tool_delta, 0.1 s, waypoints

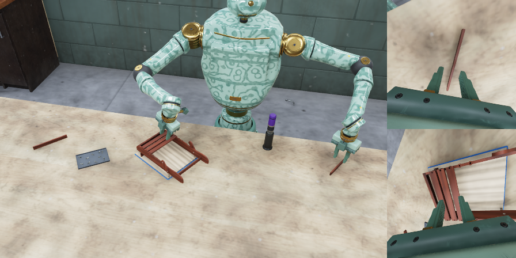R -137 1093 1253, -20 96 19, 69 27 -67, 32. L 666 1157 1162, 0 100 0, 70 0 -71, 36. Base. Camera 1214, 0 65 76, 100 0 0

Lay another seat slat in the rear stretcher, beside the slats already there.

R500500500500500499500 L483505517500500500500 B500500500
